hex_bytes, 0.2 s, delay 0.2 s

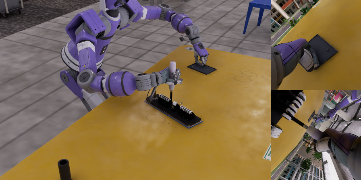R 211 740 1465, 100 7 -5, 5 5 100, 0, tips 35 64 102, 20 40 65, 5 39 65, -10 37 58. L 368 907 1959, 0 100 0, -52 0 85, 0, tips 18 -41 105, 19 -54 107, 6 -45 63, -10 -43 56. Base. Camera 905, -2 48 88, 100 3 0

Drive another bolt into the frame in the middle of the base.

8007F180C800800800FFF800800800800800800811801802800800800800800800800800800FFF800800800800800800800800800800800800800800800
